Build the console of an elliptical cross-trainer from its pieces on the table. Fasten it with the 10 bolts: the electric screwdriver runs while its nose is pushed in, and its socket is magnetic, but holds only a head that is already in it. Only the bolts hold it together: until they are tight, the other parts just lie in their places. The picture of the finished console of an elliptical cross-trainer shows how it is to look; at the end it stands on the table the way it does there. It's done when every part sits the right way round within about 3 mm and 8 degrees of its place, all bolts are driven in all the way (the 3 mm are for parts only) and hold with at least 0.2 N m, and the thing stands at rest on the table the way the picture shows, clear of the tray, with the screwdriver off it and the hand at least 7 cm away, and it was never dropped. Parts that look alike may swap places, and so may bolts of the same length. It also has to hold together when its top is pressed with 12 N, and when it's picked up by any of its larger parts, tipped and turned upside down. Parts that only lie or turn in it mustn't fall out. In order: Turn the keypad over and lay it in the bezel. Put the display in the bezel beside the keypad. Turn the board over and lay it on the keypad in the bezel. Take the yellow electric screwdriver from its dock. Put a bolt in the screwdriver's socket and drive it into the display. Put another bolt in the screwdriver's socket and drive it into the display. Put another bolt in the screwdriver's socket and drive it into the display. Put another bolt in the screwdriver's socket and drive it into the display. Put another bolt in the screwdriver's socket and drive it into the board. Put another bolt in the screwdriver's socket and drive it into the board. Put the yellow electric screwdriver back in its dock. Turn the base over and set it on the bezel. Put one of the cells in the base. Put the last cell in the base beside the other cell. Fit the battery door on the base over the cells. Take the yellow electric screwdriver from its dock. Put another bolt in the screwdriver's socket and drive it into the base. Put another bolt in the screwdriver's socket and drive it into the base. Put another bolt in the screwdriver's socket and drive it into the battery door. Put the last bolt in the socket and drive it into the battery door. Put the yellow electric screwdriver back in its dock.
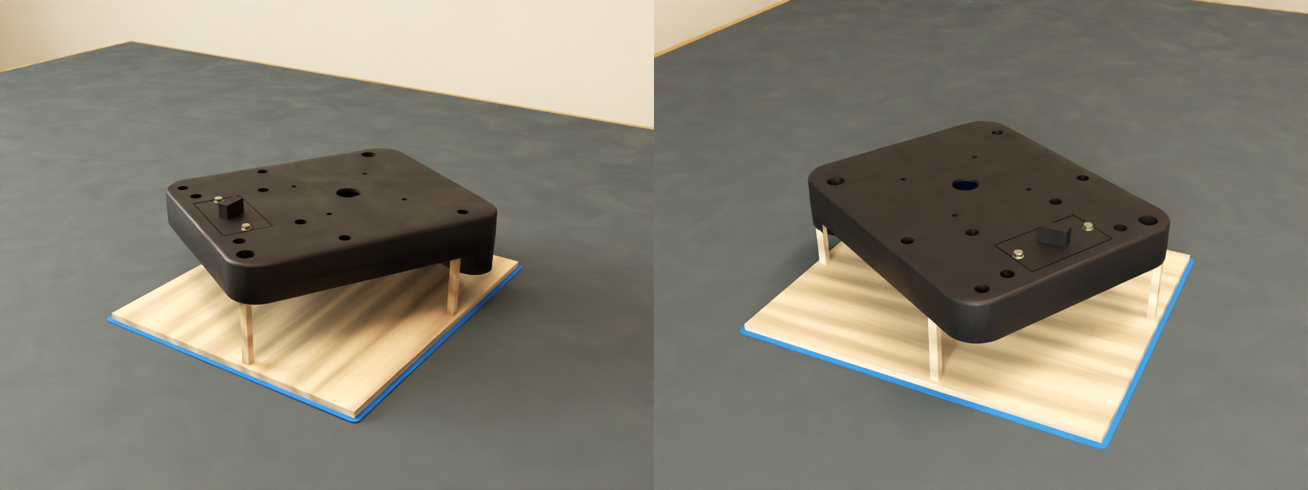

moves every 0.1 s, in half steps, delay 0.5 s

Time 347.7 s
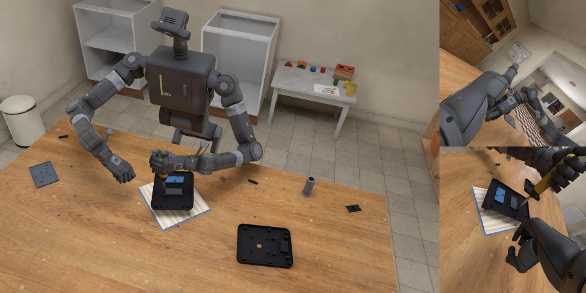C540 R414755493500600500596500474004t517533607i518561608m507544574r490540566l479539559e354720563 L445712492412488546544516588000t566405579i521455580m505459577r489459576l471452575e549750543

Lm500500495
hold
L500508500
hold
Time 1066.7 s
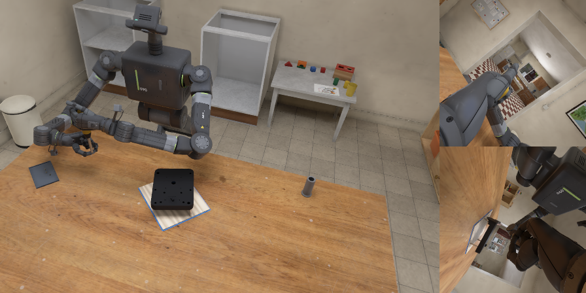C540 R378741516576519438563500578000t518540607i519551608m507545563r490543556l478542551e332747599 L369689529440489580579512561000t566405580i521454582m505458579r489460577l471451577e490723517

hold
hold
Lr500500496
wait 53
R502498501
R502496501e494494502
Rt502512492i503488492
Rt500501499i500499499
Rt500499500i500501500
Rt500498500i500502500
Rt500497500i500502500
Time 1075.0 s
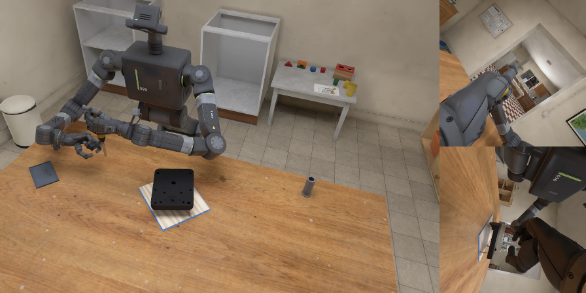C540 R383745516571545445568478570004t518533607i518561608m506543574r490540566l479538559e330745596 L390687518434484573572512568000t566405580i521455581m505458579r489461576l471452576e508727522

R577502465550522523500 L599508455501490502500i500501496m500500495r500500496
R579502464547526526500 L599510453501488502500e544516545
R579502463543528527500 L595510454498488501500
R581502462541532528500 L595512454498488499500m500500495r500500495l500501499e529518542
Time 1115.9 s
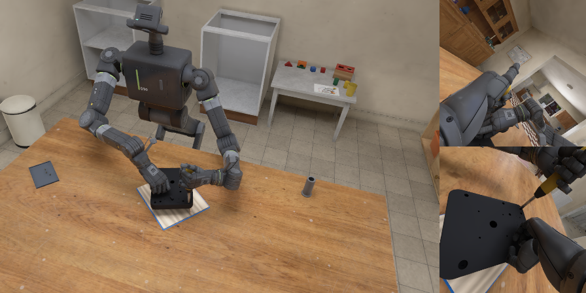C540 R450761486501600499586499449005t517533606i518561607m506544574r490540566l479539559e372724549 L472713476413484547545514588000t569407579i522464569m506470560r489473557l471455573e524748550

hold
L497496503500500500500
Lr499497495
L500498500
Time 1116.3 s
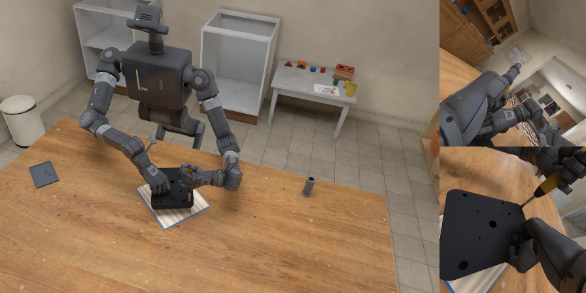C540 R451761486501600499586499449004t518533606i518561608m506544574r490540566l479539559e372724549 L472713476413484547545514588000t569407579i522464569m506470561r489474558l471455574e523747550

Lr500498496l500501498
Lr500498496
hold
hold
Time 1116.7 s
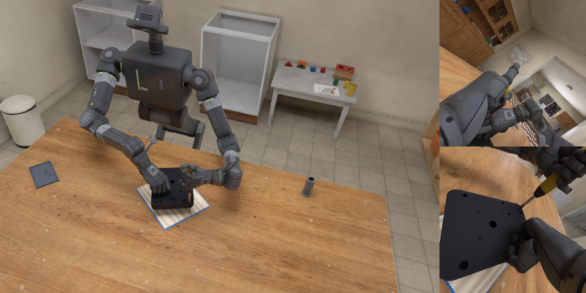C540 R451761486501600499586499449004t518533606i518560608m506544574r490540566l479539559e372724549 L472713476413484546545513588000t569407579i522464569m506470559r489473556l471456573e524748550

hold
hold
hold
hold
Ri499501500
hold
hold
hold
hold
hold
hold
Lr500498496
hold
hold
hold
hold
hold
hold
Ri500500501
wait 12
Ri499500500
hold
hold
R499498502
hold
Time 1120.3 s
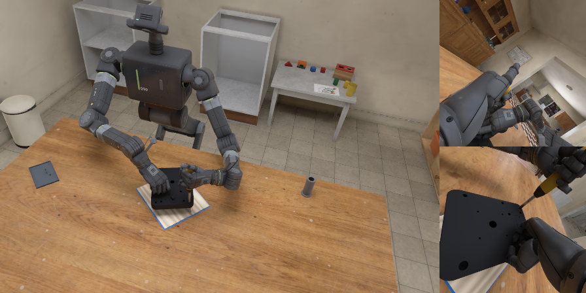C540 R451761486501600499586499449004t518533606i518561608m506544574r490540566l479539559e372724549 L472713476413483546545513589000t569407579i522465569m506470559r489474555l471456572e524748550

hold
Lr499497495
hold
hold
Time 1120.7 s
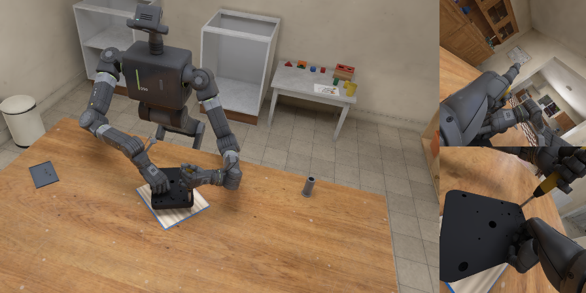C540 R451760486501600499586499449004t518533606i518561608m506544574r490540566l479539559e372724549 L471713476413483546545513589000t570408579i522465570m506471562r489475557l471456573e523748550

hold
hold
Ri500501500
hold
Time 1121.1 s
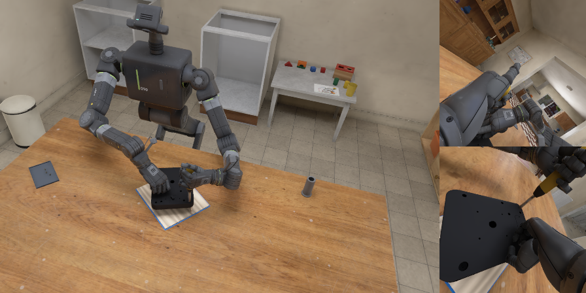C540 R451761486501600499586499449004t518533606i518560608m506544574r490540566l479539559e372724549 L472713476413483546545512589000t570408579i522465570m506471561r489474555l471456572e524748550

Lr500497496
hold
Ri500499500
hold
hold
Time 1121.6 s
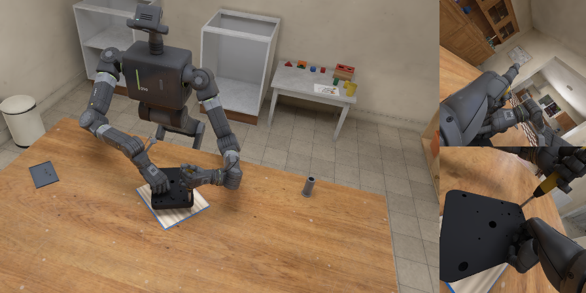C540 R451761486501600499586499449005t518533606i518561608m506544574r490540566l479539559e372724549 L472713476413484546545513589000t568407580i522465569m506470560r489474554l471456572e524748550

hold
hold
hold
hold
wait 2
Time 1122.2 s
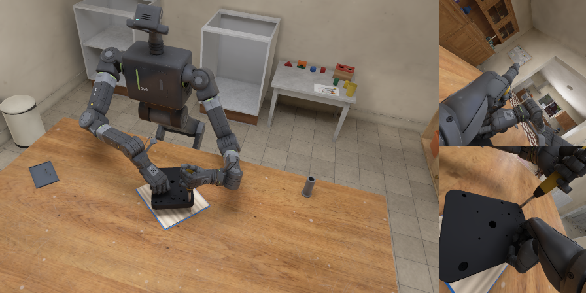C540 R451761486501600499586499449004t518533606i518560608m506544574r490540566l479539559e372724549 L472713476413484546545513589000t568406580i522464568m506470559r489474554l471456572e524747550

hold
hold
hold
hold
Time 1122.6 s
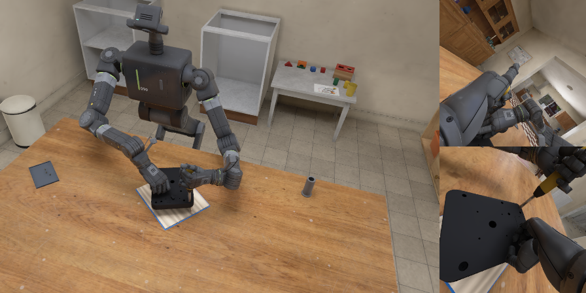C540 R451761486501600499586499449004t518533606i518560608m506544574r490540566l479539559e372724549 L472713476413484546545513589000t568406580i522464568m506470559r489474554l471456572e524747550

hold
hold
hold
hold
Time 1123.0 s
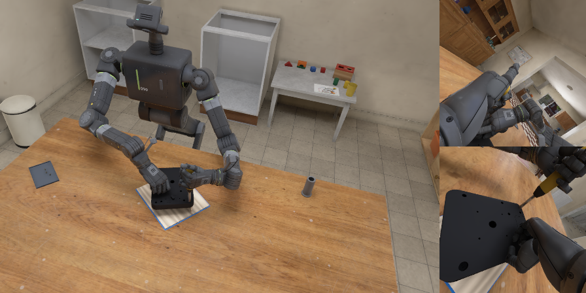C540 R451761486501600499586499449004t518533606i518560608m506544574r490540566l479539559e372724549 L472713476413484546545513589000t568406580i522464568m506470559r489474554l471456572e524747550

hold
hold
hold
hold
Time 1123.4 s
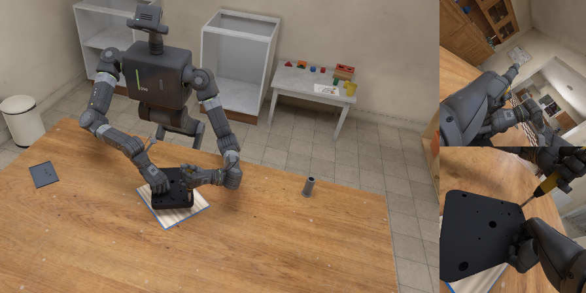C540 R451761486501600499586499449004t518533606i518560608m506544574r490540566l479539559e372724549 L472713476413484546545513589000t568406580i522464568m506470559r489474554l471456572e524747550

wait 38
L497496503500500500500
hold
hold
hold
hold
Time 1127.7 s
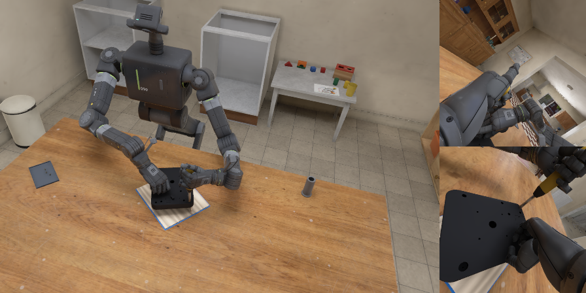C540 R451761486501600499586499449004t518533606i518560608m506544574r490540566l479539559e372724549 L472713476413484546545513588000t567406580i522464568m506470559r489474554l471456572e524747550

hold
hold
hold
hold
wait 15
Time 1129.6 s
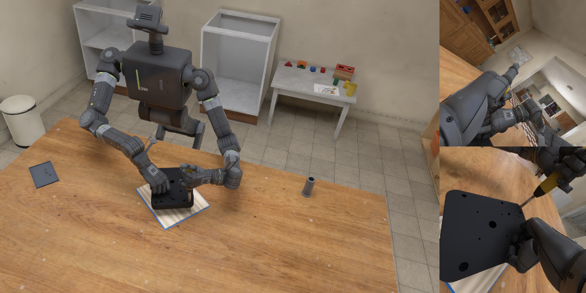C540 R451761486501600499586499449004t518533606i518560608m506544574r490540566l479539559e372724549 L472712476413484546545512589000t567406580i522464568m506470559r489473553l471456572e524747550

hold
hold
hold
hold
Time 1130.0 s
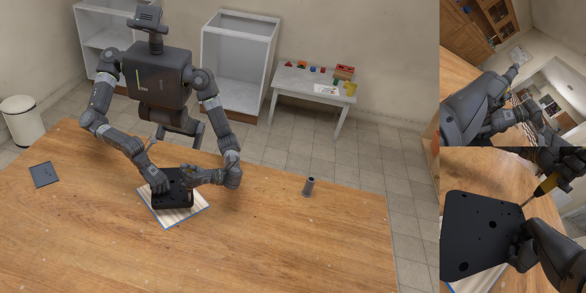C540 R451761486501600499586499449004t518533606i518560608m506544574r490540566l479539559e372724549 L472712476413484546545512589000t567406580i522464568m506470559r489473553l471456572e524747550

hold
hold
hold
hold
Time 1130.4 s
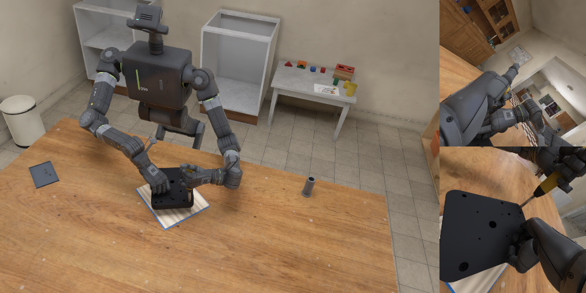C540 R451761486501600499586499449004t518533606i518560608m506544574r490540566l479539559e372724549 L472712476413484546545512589000t567406580i522464568m506470559r489473553l471456572e524747550

hold
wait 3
Li500500496
hold
hold
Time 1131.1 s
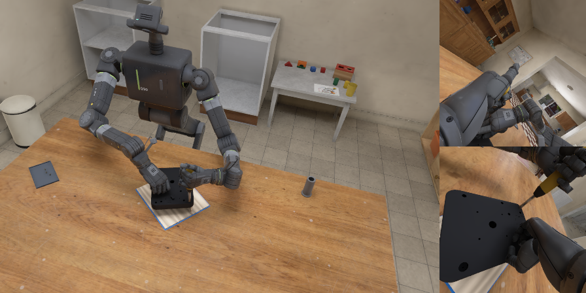C540 R451761486501600499586499449004t518533606i518560608m506544574r490540566l479539559e372724549 L472712476413484546545512589000t567406580i522464568m506470559r489473554l471456572e524747550

Ll500501498
hold
hold
hold
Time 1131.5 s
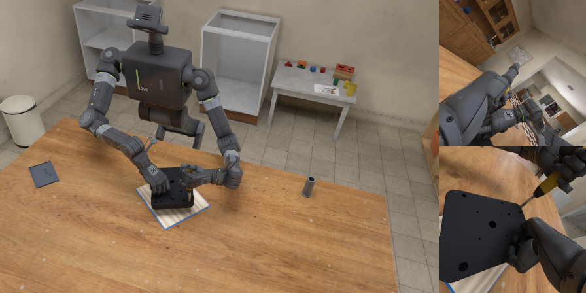C540 R451761486501600499586499449004t518533606i518560608m506544574r490540566l479539559e372724549 L472712476413484546545512589000t566406580i522465567m506470559r489473554l471456572e524747550

hold
hold
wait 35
Li500500496
hold
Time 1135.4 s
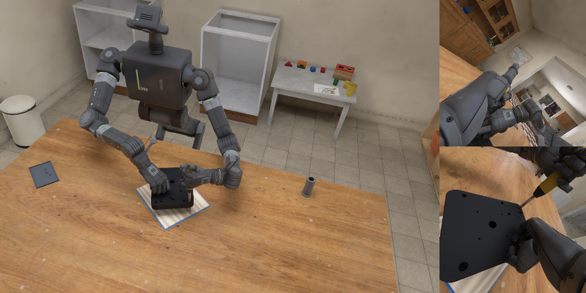C540 R451761486501600499586499449004t518533606i518560608m506544574r490540566l479539559e372724549 L472712476413484546544513589000t568407580i522464570m506470561r489475556l471456573e524747550

hold
hold
hold
hold
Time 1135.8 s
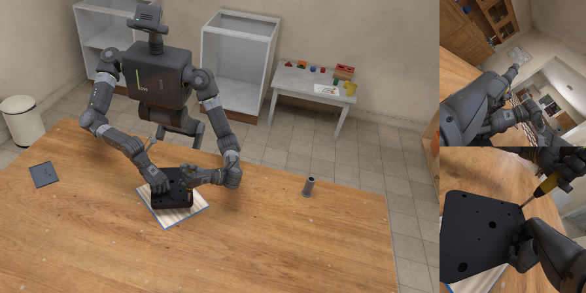C540 R451761486501600499586499449004t518533606i518560608m506544574r490540566l479539559e372724549 L471712476413484546545513589000t566406580i522465567m506470559r489474553l471457572e524747550

hold
hold
hold
hold
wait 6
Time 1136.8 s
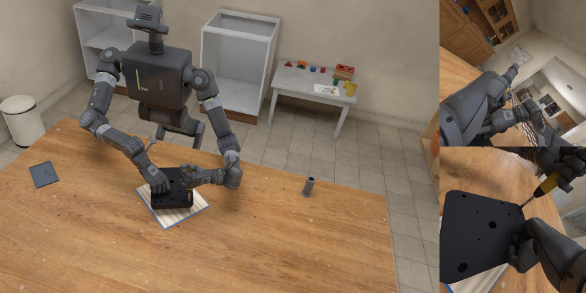C540 R451761486501600499586499449004t518533606i518560608m506544574r490540566l479539559e372724549 L472712476413484546545513589000t566406580i522465567m506470559r489473553l471457571e524747550

hold
hold
hold
hold
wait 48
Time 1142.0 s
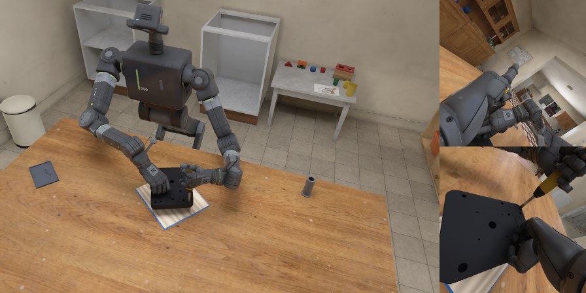C540 R451761486501600499586499449004t518533606i518560608m506544574r490540566l479539559e372724549 L472712476413484546545512589000t566406580i522465567m506470559r489473553l471457571e524747550

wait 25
L500500500
L500498500
hold
hold
L501498502
hold
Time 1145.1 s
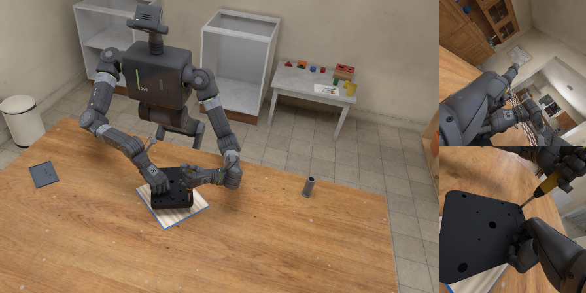C540 R451761486501600499586499449004t518533606i518560608m506544574r490540566l479539559e372724549 L472712476413484546545512589000t566406580i522465567m506470559r489473553l471457571e524747550

hold
hold
hold
hold
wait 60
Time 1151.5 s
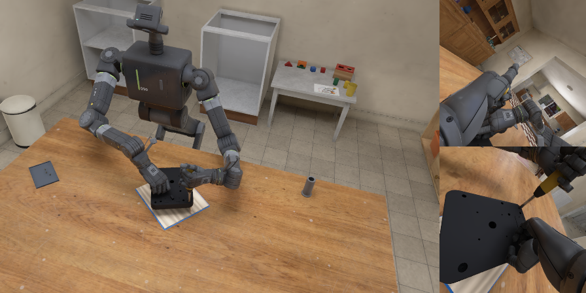C540 R451761486501600499586499449004t518533606i518560608m506544574r490540566l479539559e372724549 L472712476413484546545512589000t566406580i522465567m506470559r489473553l471457571e524747550

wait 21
L499498502
L499498502498500499500
L499498504495500497500
L498498509
L499498511493500498500
L497498511493500498500
L497500511491500498500
L497500511493500498500
L497498511493500496500
L495498512493502496500
L497498511493502498500
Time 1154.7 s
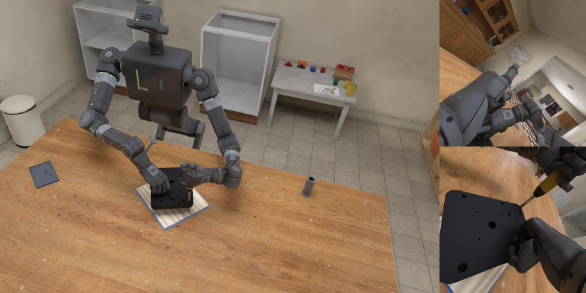C540 R451761486501600499586499449004t518533606i518560608m506544574r490540566l479539559e372724549 L471712477413485546544514588000t566406580i522465567m506470558r489473553l471457571e524748551

L496498509493500498500
Ri500501500 L498498507
hold
hold
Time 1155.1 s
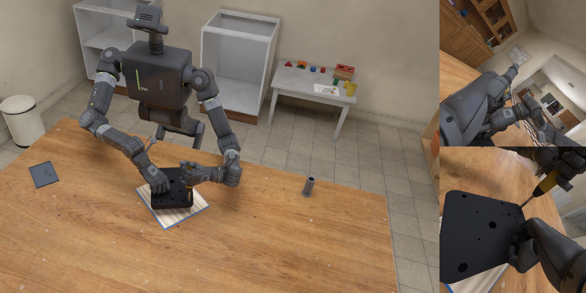C540 R451761486501600499586499449004t518533606i518560608m506544574r490540566l479539559e372724549 L471712479412488547545517588000t566406580i522465567m506470558r489473553l471457571e524748552

hold
hold
hold
hold
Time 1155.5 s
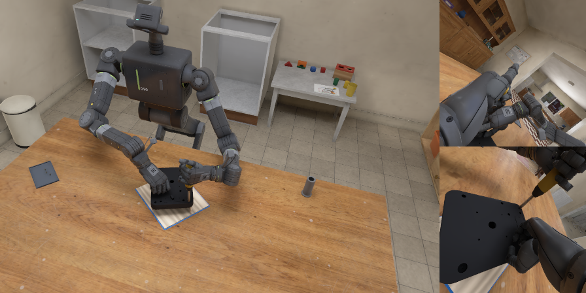C540 R451761486501600499586499449005t518533606i518561608m506544574r490540566l479539559e372724549 L470712480412489547545519588000t566406580i522465567m506470558r489473553l471457571e524749553

hold
hold
hold
hold
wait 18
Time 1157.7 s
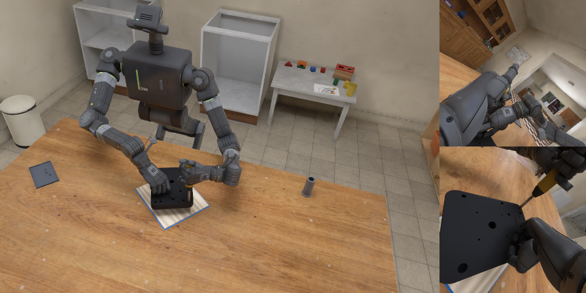C540 R451761486501600499586499449005t518533606i518561608m506544574r490540566l479539559e372724549 L470712480412489547545519588000t566406580i522465567m506470558r489473553l471457571e524749553

hold
hold
hold
hold
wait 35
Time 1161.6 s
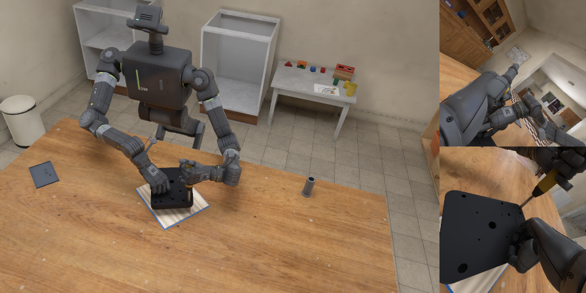C540 R451761486501600499586499449005t518533606i518561608m506544574r490540566l479539559e372724549 L470712480412489547545519588000t566406580i522465567m506470558r489473553l471457571e524749553

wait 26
L501498502500502500500
hold
hold
L498498501
hold
hold
hold
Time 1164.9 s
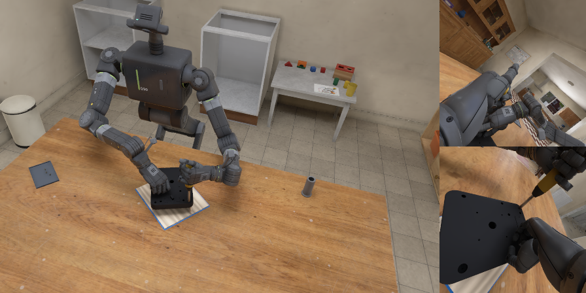C540 R451761486501600499586499449005t518533606i518561608m506544574r490540566l479539559e372724549 L471712480413489548545518587000t566406580i522465567m506470558r489473553l471457571e524749553

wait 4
R499500502
R499506502
R499510502
R499512502
Ri500500501
Rt499500501
hold
Ri499501502
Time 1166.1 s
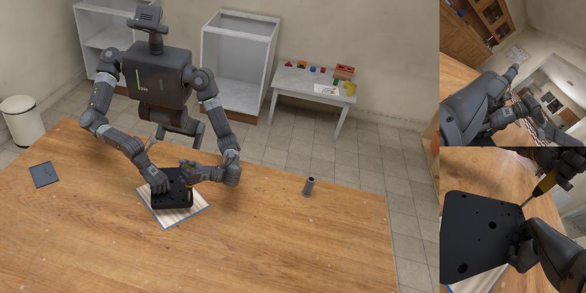C540 R451761486501600499586499449004t518533606i518561607m506544574r490540566l479539559e372724549 L470712480413489548545518587000t566406580i522465567m506470558r489473553l471457571e524749552

hold
Rt499500502
Ri499501503
R498498501500500500500t500499502 L496498501500500500500
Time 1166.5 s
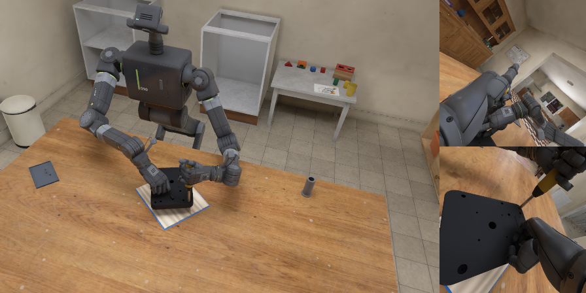C540 R451761486501600499586498449004t518533605i518560607m506544574r490540566l479539559e372724549 L470712480413489548545518587000t566406580i522465567m506470558r489473553l471457571e524749552

Ri499502502 Lt494496500
Ri500501501 Lt488493500
L501500504503498497500t494497500
Rt501499500i500501500 L501500502t495497500
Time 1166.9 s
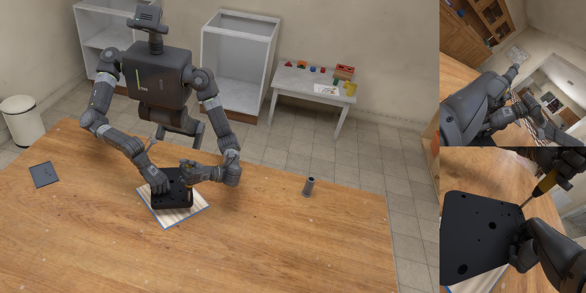C540 R451761486501600499586498449003t517534606i518560607m506544574r491540566l479539559e373724549 L471712480413490547545519587000t572409580i522465573m506471565r489476562l471455575e524748552

hold
hold
Rt500499500
hold
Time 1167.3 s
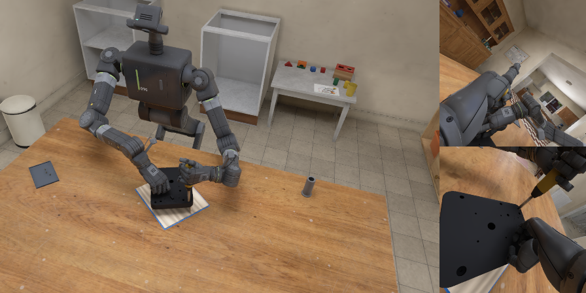C540 R451760486501600499586498449004t517534607i518560609m506544574r490540566l479539559e372724549 L470712480413489548545519587000t568407579i522465568m505471561r489475556l471456572e524749552

Rt500499500i499501500
hold
Ri500501500
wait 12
Rt500500501
Ri500500501
hold
hold
hold
Ri499500500
hold
hold
hold
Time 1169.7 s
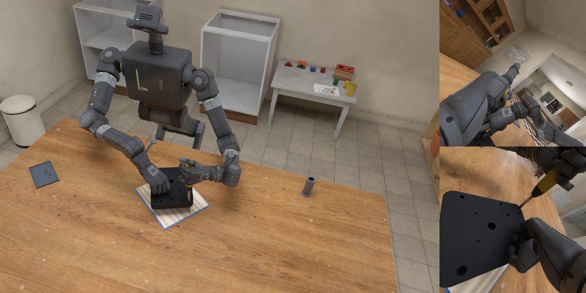C540 R451761486501600499586498449004t517533607i518561608m506544574r490540566l479539559e372724549 L470712480413488548545519587000t570407579i522465568m505471561r489475556l471456572e524749552

hold
Rt500500499
hold
L501496502
L501492502
Rt500500501 L501488502
L501486504
L501484504
R499500502 L499490504
R499500502
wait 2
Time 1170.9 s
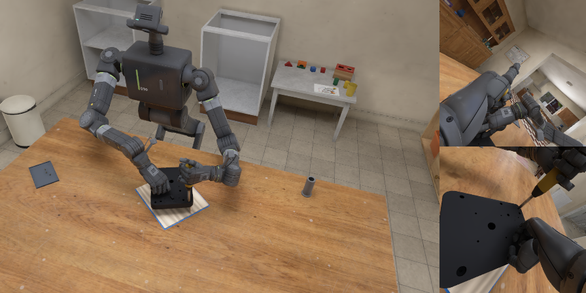C540 R451761486501600499586498449004t517533606i518560608m506544574r490540566l479539559e372724549 L470711480413488548545519587000t569407579i522465568m505471561r489475556l471456571e524749552

Rt500499500
hold
hold
hold
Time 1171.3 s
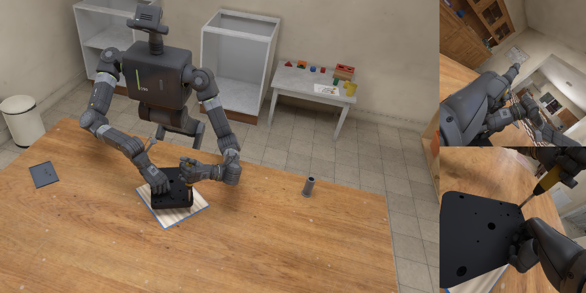C540 R451761486501600499586498449004t518533606i518561608m506544574r490540566l479539559e372724549 L471710480413488548545519587000t569407579i522465568m505471561r489475556l471456571e524748552

hold
hold
Rt500499501
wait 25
Rt501499501
hold
hold
hold
Rt500499501
hold
hold
hold
hold
hold
hold
hold
hold
Ri500501500
Rt500499500
hold
hold
hold
hold
hold
Rt499499500i499500500
hold
Ri500500501
R499496502
Rt500501500
R499500502
hold
hold
Rt501500501
hold
hold
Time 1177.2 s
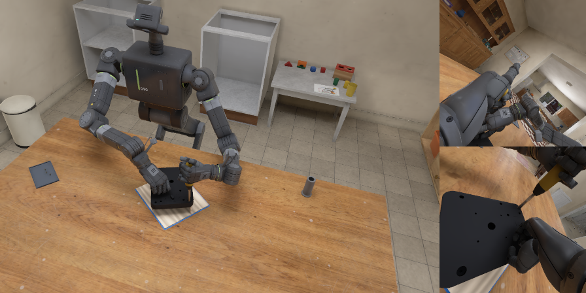C540 R451761486501600499586498449004t517533606i518561608m506544574r490540566l479539559e372724549 L471710480413488548545519587000t569407579i522465568m505471561r489475556l471456571e524748552

hold
hold
hold
Rt500499500
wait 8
Ri499500500
hold
Rt499500501
hold
hold
Rt500500501i499500501
hold
hold
hold
hold
hold
hold
hold
Ri499500500
hold
Rt501499500
hold
hold
hold
hold
hold
hold
Ri499501500
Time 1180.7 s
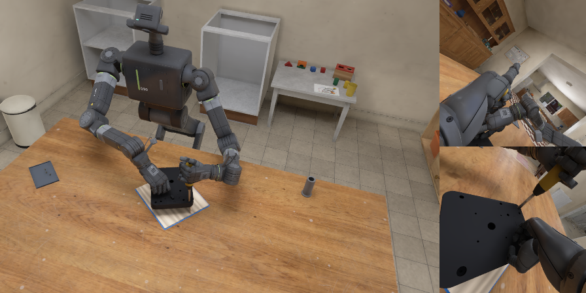C540 R451761486501600499586498449004t517533606i518561608m506544574r490540566l479539559e372724549 L471710480413488548545519587000t569407579i522465568m505471561r489475556l471456571e524748552

hold
Rt500499500
hold
hold
hold
Rt499500501
Ri499501501
Rt499500500
hold
hold
hold
hold
hold
hold
hold
hold
Ri499500501
hold
hold
hold
Ri499501501
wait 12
L499492502
L499486502
L499478502
L499474502
L499474502
L499476502499500496500
Ri499502501 L499480502
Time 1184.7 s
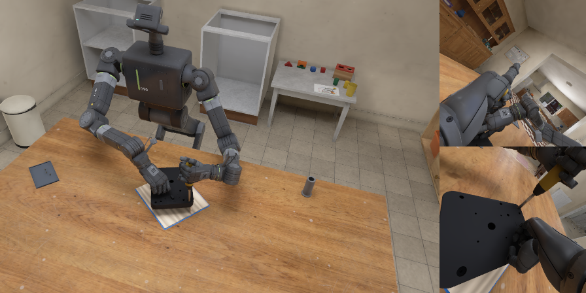C540 R451761486502600499586498449004t517533606i518560608m506544574r490540566l479539559e372724549 L471709480413488548545519587000t569407579i522465568m505471561r489475556l471457571e524748552

hold
hold
hold
hold
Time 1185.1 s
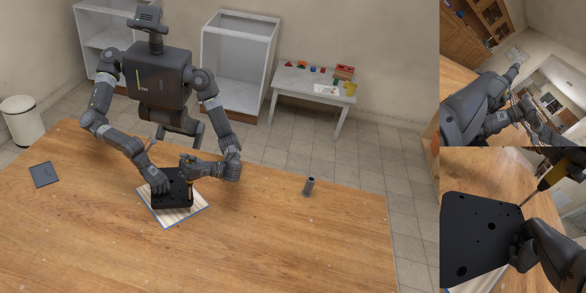C540 R451761486501600499586498449004t517533606i518560608m506544574r490540566l479539559e372724549 L471705480413489548545518587000t569407579i522465568m505471561r489475556l471457571e525747551

Ri499501502
hold
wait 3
Ri499502501
hold
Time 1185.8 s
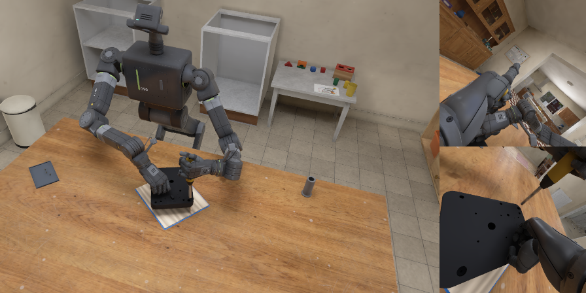C540 R451761486502600499586498449004t517533606i518560608m506544574r490540566l479539559e372724549 L471704480413489548545518587000t569407579i522465568m505471561r489475556l471457571e526746550

hold
hold
hold
hold
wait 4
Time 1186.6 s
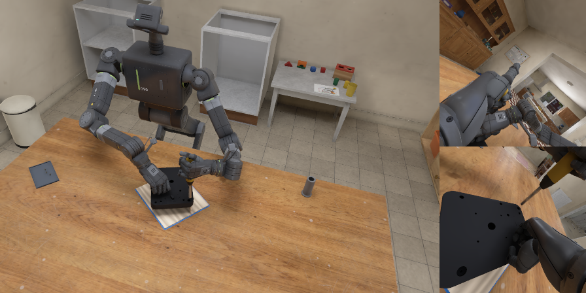C540 R451761486502600499586498449004t517533606i518561608m506544574r490540566l479539559e372724549 L471704480413489548545518587000t569407579i522465568m505471561r489475556l471457571e526746550

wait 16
Ri499502501
hold
hold
hold
hold
hold
hold
hold
Rt501500500
hold
hold
